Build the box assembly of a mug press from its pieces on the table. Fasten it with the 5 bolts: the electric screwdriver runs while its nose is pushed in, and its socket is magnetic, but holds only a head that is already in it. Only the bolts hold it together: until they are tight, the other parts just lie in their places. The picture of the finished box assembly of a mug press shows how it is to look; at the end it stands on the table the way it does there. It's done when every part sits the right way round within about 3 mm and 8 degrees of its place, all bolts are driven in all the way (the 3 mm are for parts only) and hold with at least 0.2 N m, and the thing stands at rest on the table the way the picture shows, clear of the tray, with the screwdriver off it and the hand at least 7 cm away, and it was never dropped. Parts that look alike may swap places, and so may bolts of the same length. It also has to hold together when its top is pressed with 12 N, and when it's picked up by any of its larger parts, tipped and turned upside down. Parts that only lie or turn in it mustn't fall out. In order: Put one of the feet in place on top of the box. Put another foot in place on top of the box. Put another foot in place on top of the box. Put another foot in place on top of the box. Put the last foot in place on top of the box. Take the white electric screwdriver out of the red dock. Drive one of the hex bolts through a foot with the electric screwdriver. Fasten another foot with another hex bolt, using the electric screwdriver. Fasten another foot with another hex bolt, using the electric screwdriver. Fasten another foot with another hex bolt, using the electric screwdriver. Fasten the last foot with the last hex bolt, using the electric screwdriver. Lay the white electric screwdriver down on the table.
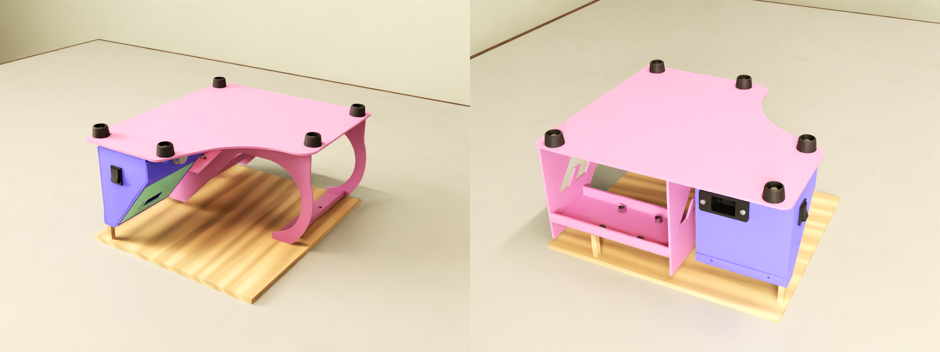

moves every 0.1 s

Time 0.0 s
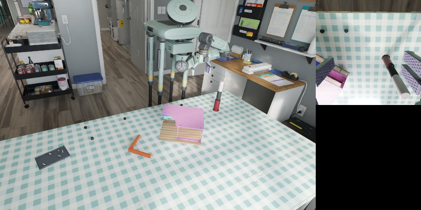C532 R580627570500600500590500543120e638600631

hold
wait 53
B501498500
B503493500
B505488500
B507482500
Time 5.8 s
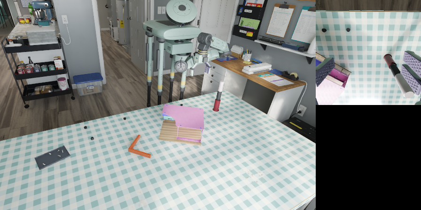C532 R578627568500600500590500543120e636600629

B509477500
B511473500
B513470500
B514466500
B515463500
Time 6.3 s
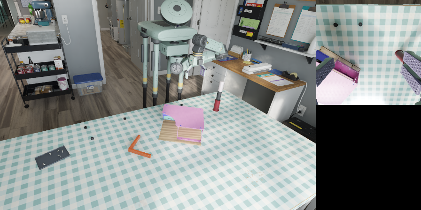C532 R568627556500600500590500543120e625600617

B517460500
B517459499
B517458499
B517458500
B518457500
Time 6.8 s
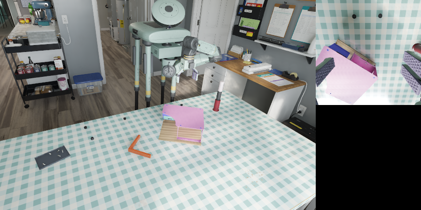C532 R549627536500600500590500543120e608600599

B518458500
B517461500
B515463500
B514465500
B513468500
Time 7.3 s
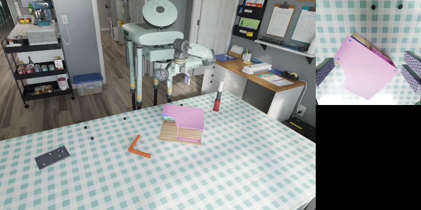C532 R535627521500600500590500543120e593600582

B512472500
B510477500
B508481500
B506485500
B504490499
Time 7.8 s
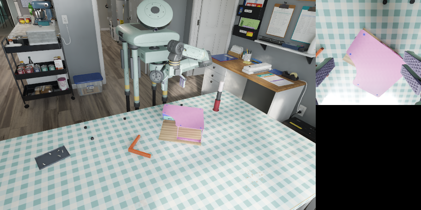C532 R527627511500600500590500543120e584600572

hold
hold
hold
hold
hold
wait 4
